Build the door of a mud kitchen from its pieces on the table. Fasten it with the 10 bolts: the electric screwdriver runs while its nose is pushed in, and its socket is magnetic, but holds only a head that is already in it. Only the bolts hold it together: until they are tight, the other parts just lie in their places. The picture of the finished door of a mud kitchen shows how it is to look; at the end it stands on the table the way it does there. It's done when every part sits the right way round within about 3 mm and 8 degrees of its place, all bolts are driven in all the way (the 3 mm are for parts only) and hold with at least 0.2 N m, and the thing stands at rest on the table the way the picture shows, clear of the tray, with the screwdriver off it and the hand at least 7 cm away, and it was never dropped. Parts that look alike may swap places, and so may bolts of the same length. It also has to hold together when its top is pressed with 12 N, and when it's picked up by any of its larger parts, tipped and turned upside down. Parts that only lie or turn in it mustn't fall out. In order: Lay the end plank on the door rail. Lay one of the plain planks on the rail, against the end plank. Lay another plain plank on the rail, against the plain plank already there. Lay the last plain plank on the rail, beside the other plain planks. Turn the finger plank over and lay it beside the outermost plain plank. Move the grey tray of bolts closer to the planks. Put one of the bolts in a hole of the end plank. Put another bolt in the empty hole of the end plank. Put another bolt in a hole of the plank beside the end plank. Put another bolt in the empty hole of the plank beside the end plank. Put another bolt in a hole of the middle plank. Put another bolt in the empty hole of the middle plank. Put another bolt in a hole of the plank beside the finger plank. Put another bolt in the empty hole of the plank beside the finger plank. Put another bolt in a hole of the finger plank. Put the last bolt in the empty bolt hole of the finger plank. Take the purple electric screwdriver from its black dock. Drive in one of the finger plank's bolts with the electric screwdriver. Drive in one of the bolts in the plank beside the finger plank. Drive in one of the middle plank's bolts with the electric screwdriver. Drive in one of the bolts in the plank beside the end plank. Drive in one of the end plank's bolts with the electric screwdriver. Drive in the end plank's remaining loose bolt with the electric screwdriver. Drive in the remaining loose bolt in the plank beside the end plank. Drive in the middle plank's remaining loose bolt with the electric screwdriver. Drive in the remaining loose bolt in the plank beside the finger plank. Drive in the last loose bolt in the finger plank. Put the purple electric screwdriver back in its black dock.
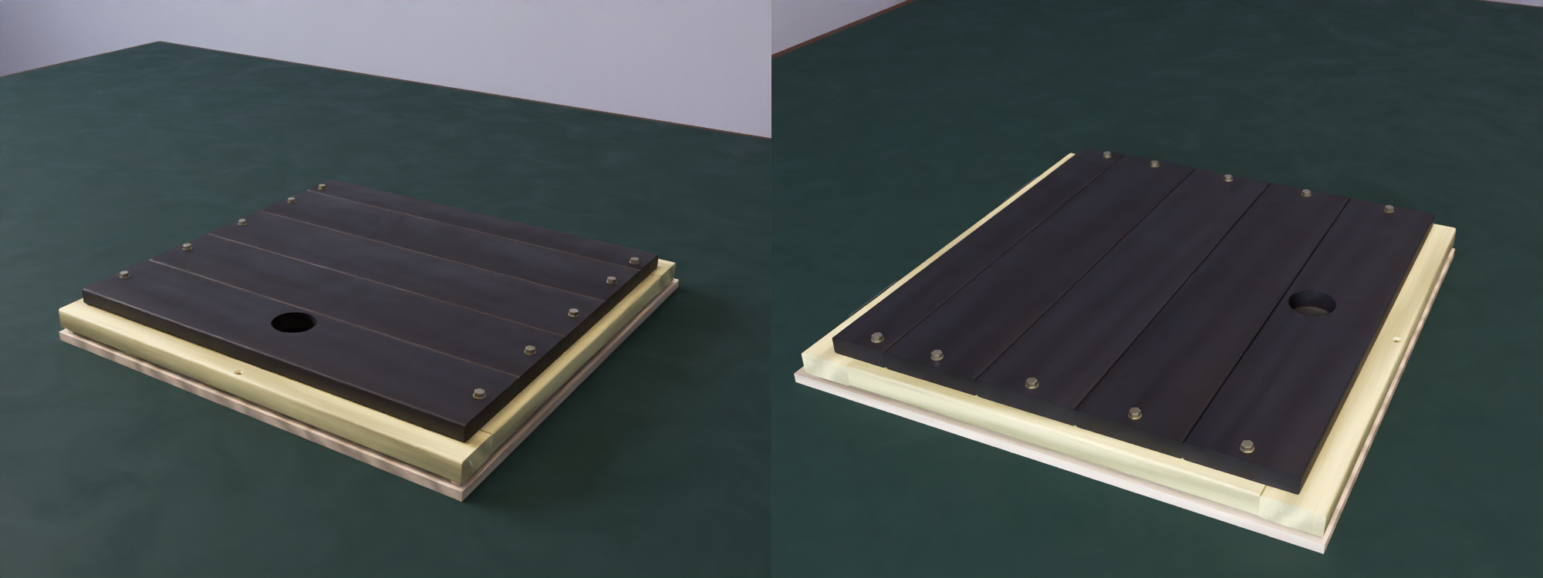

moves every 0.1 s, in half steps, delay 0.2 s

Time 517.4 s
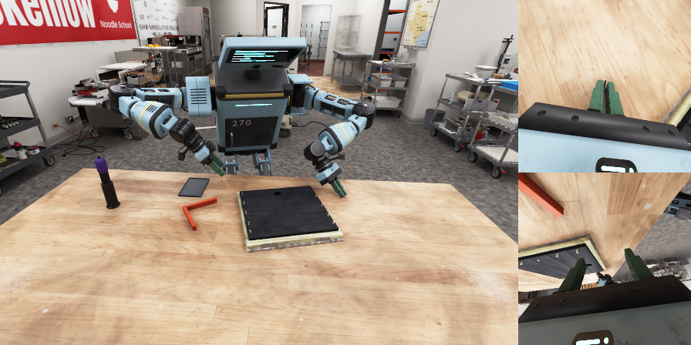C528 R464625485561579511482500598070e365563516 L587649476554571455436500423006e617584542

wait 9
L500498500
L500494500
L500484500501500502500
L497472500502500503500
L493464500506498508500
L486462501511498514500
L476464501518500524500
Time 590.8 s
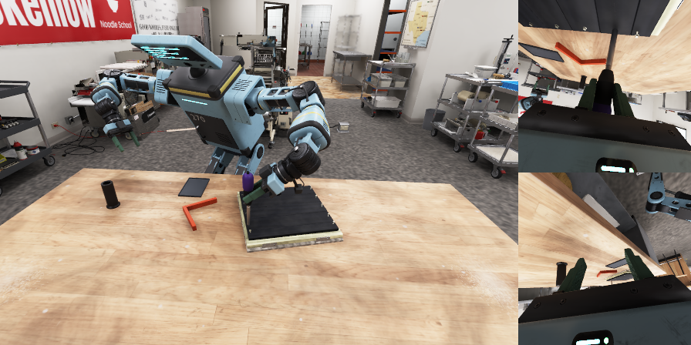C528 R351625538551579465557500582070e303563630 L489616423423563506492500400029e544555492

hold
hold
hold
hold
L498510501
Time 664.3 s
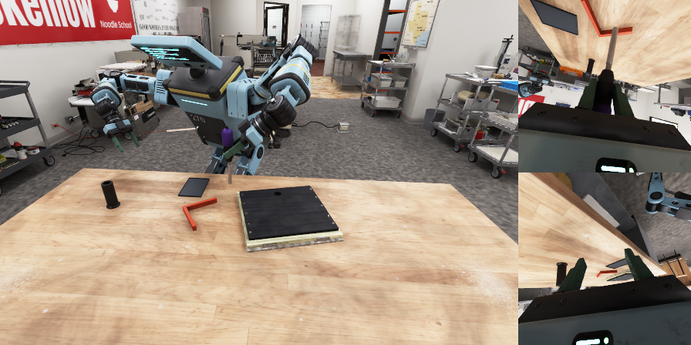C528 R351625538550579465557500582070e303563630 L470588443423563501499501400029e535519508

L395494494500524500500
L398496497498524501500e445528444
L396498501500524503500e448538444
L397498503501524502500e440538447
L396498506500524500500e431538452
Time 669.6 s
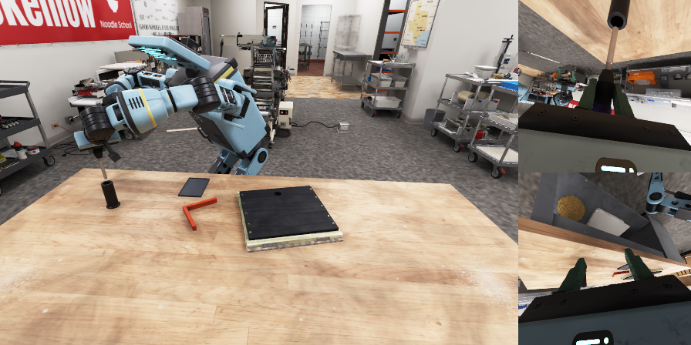C528 R337625565540579453576500565070e315564666 L360594462450563559424500435029e454548467

L502532499
L500542500e500524493
L500548500
L502550499
L500548500
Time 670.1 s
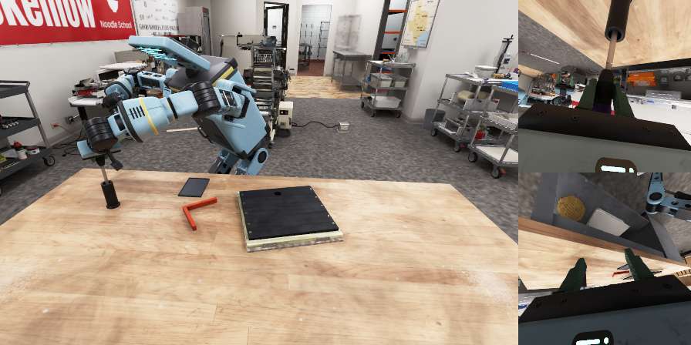C528 R337625565540579453576500565070e315564666 L360603462450563559424500435029e454551466

L500542500
L500534500
L500526500
L500522500
L500514500
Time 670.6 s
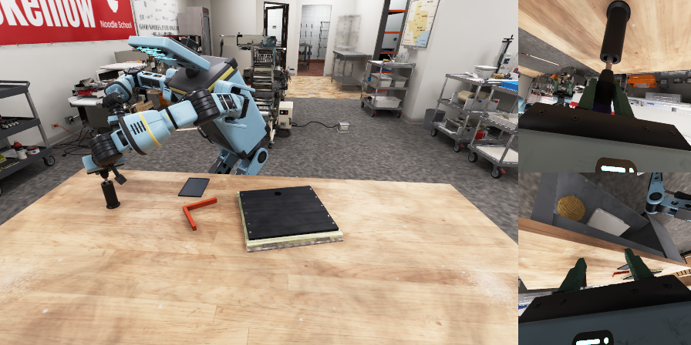C528 R337625565540579453576500565070e315564666 L360615462450563559424500435029e453557465

L500508500
hold
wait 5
L500500500
L500502500
L500508500
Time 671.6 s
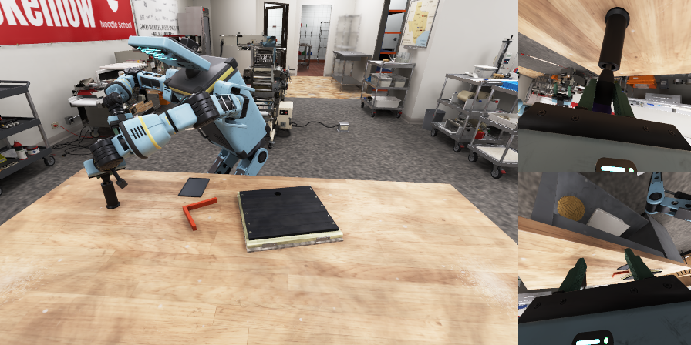C528 R337625565540579453576500565070e315564666 L360618462450563559424500435029e452559465

L500510500
L500510500
L500508500
L500508500
L500512500
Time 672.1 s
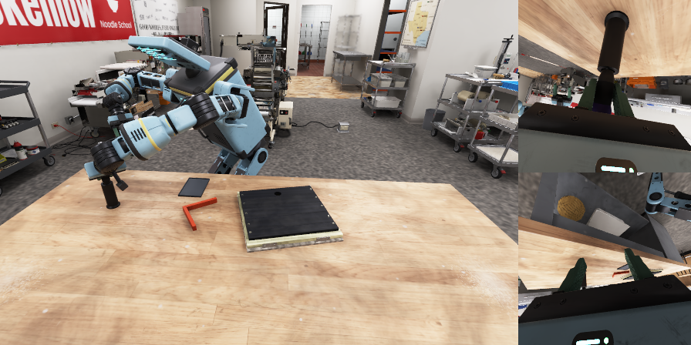C528 R337625565540579453576500565070e315564666 L360620462450563559424500435029e452560465

L500500500
hold
hold
hold
hold
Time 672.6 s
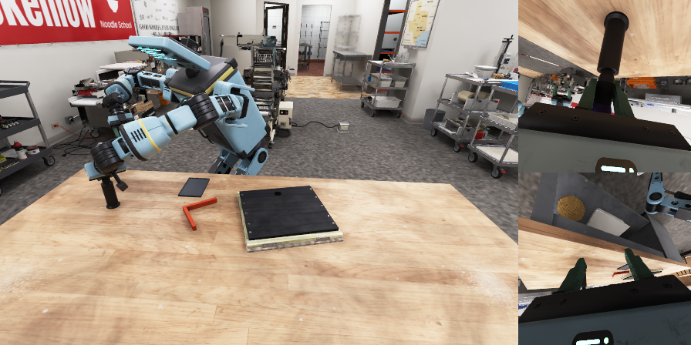C528 R337625565540579453576500565070e315564666 L360620462450563559424500435029e451560465

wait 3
L503496500
L503494500
L500490500
L498490501
L498492501
L500494500
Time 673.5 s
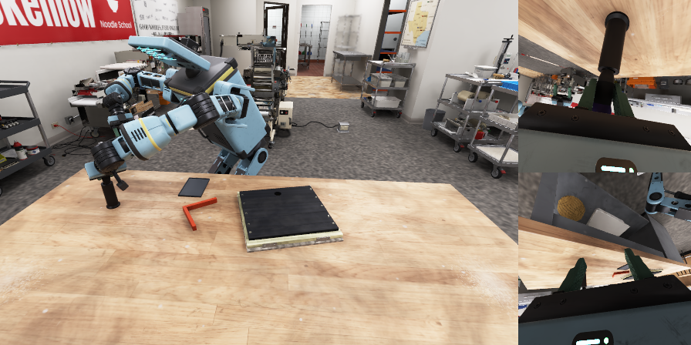C528 R337625565540579453576500565070e315564666 L360619462450563559424500435029e452560465

hold
hold
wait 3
L498504501
L498508501
L498508501
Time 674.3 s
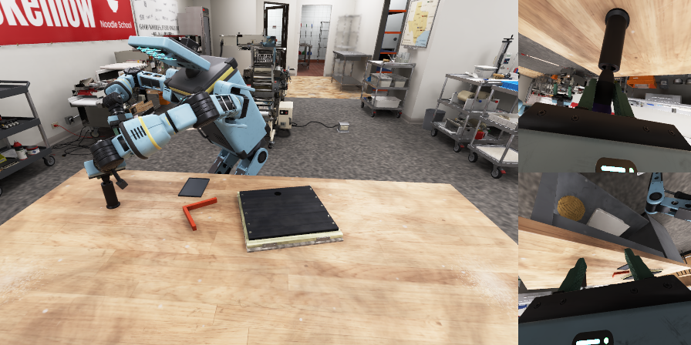C528 R337625565540579453576500565070e315564666 L360618462450563559424500435029e452559465

L500508500
L500508500
L500510500
L500514500
L500500500
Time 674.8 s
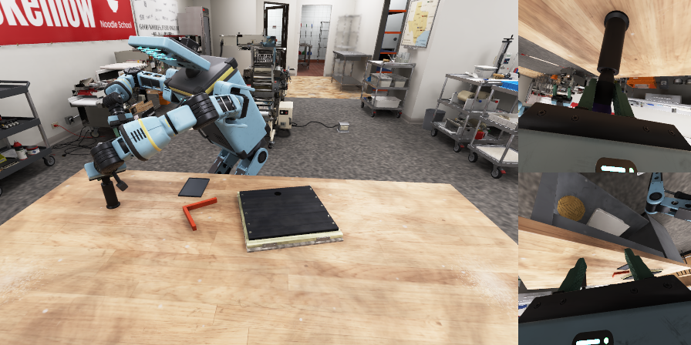C528 R337625565540579453576500565070e315564666 L360620462450563559424500435029e451560465

hold
hold
hold
hold
hold
hold
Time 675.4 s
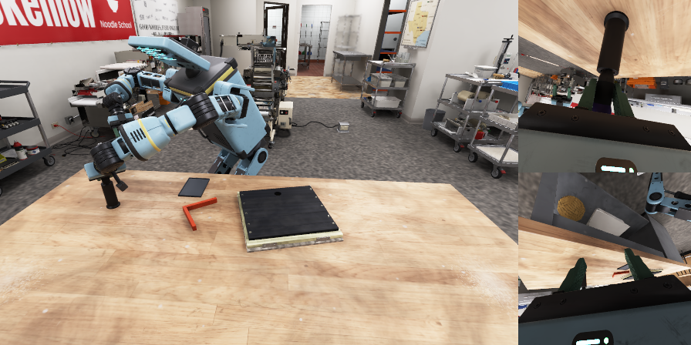C528 R337625565540579453576500565070e315564666 L359620462450563559424500435029e451560465

L500496500
L500494500
L500492500
L500492500
L500492500
L500492500
hold
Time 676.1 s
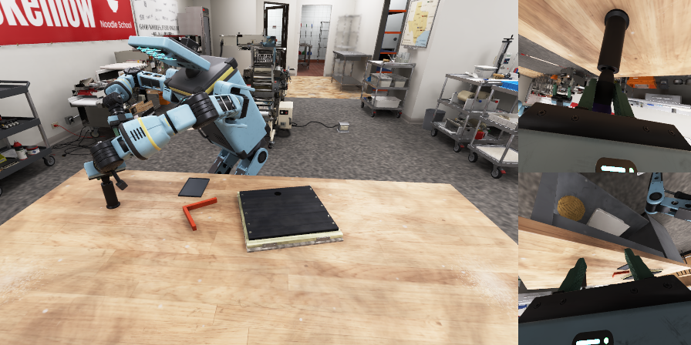C528 R337625565540579453576500565070e315564666 L359619462450563559424500435029e451560465

hold
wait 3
L502500499
L505504496
L506506495
L505508496
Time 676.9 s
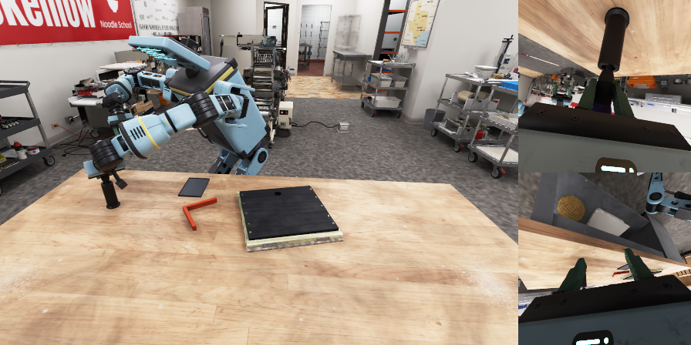C528 R337625565540579453576500565070e315564666 L360619462450563559424500435029e451559465

L502508499
L502510499
L500510500
L500500500500500500500
hold
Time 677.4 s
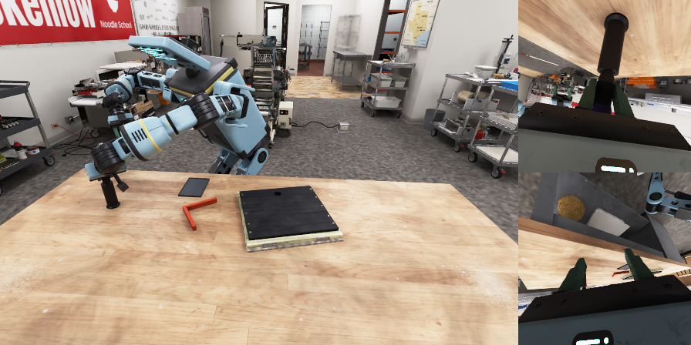C528 R337625565540579453576500565070e315564666 L360620462449563559424500435029e452560465

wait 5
L502498499499500498500
L502496499
L502494499
L502492499
L502490499
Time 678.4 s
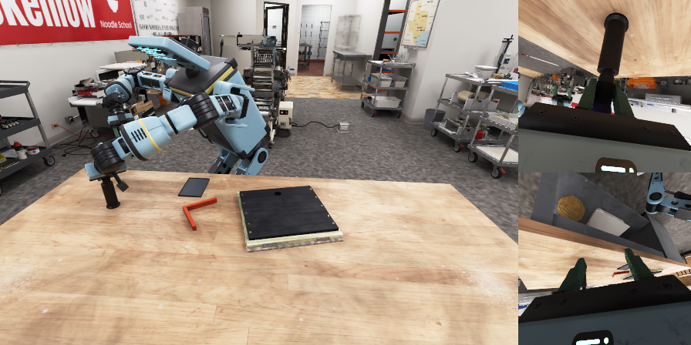C528 R337625565540579453576500565070e315564666 L360620462450563559424500435029e452560465

L502490499
hold
hold
L502498499
hold
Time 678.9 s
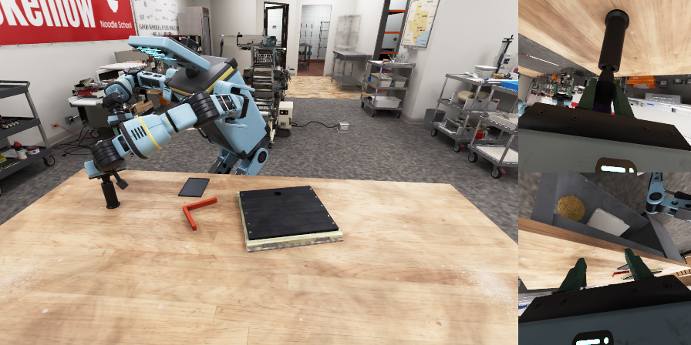C528 R337625565540579453576500565070e315564666 L360618462450563559424500435029e452559465

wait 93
L498502501
L497506502
L495506504
L495506504
L497506502
L498508501
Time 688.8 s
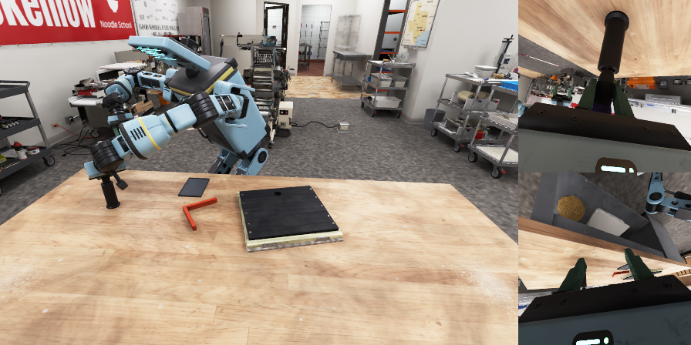C528 R337625565540579453576500565070e315564666 L360619462450564559424500435029e451559465

L500506500
L500506500
L502508499
L502510499
L502510499
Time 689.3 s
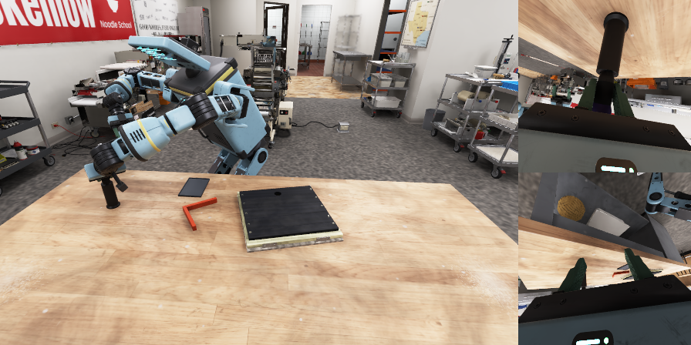C528 R337625565540579453576500565070e315564666 L359621463450563559424500435029e450561465

L503510498
hold
L502500499500500500500
hold
hold
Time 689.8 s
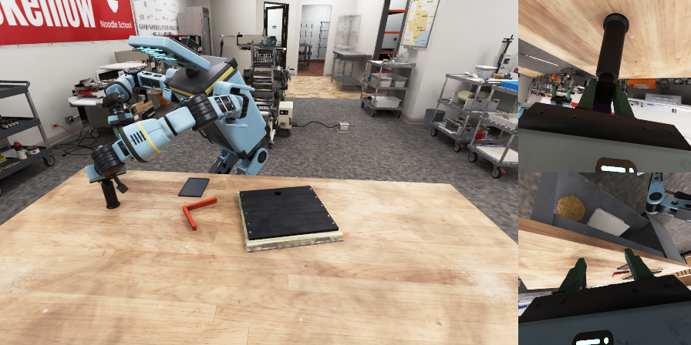C528 R337625565540579453576500565070e315564666 L359623463449563559424500435029e450562465

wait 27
L503500498499500498521
hold
L502500499
hold
hold
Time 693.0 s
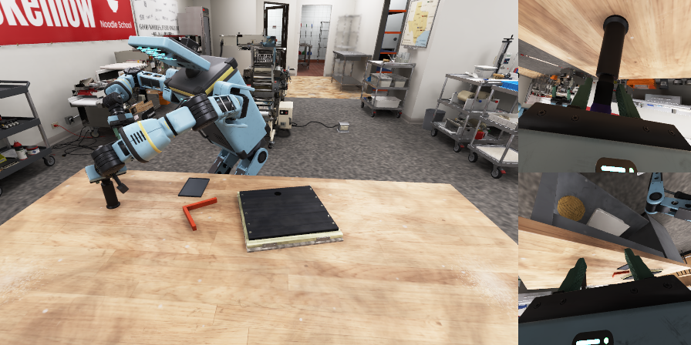C528 R337625565540579453576500565070e315564666 L359623462450563559424500435050e451561465

L500500497
L505498494500500500508
L509496488
L514496482500500500510
L522490473
L527484467
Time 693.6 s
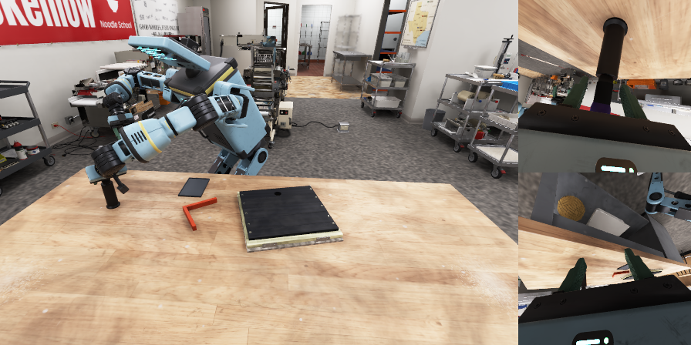C528 R337625565540579453576500565070e315564666 L360622461450563559424500435058e451561465

L531476464
L532472463
L531470464
L526472471
L517476480
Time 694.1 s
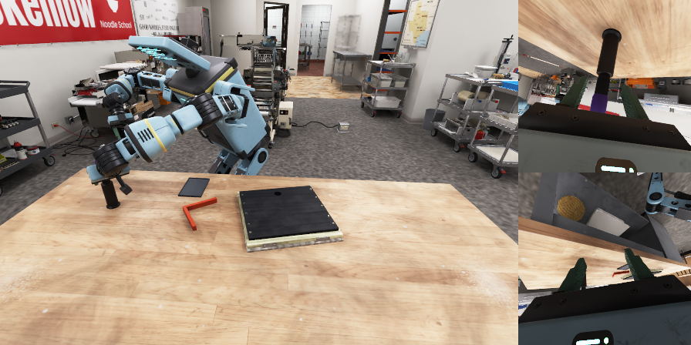C528 R337625565540579453576500565070e315564666 L368617453450563559424500435062e455560464

L510482487
L505488494
hold
hold
hold
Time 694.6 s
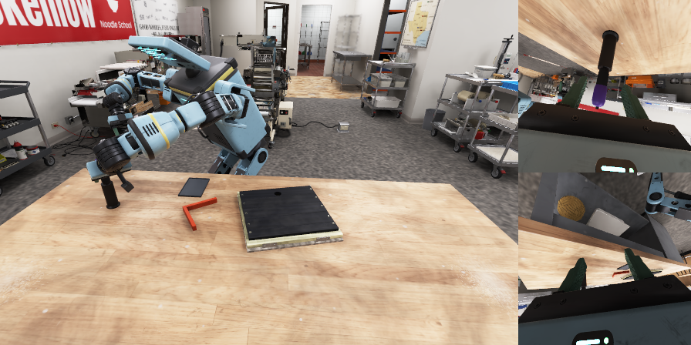C528 R337625565540579453576500565070e315564666 L372612447450563559424500435062e457558464

hold
hold
hold
hold
hold
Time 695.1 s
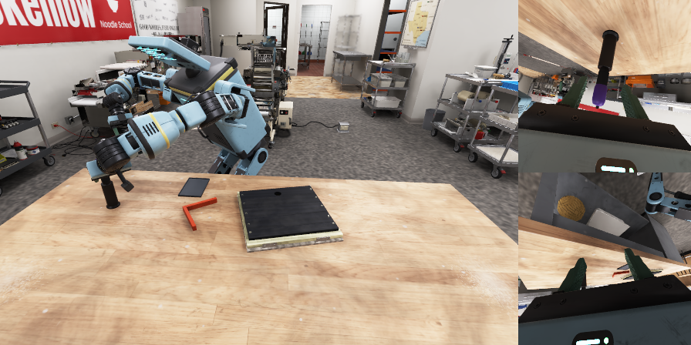C528 R337625565540579453576500565070e315564666 L372611447450563559424500435062e457558464

hold
hold
hold
hold
hold
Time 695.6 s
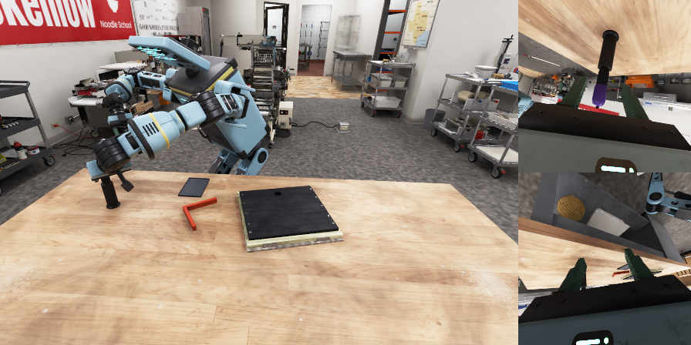C528 R337625565540579453576500565070e315564666 L372611447450563559424500435062e457558464

done
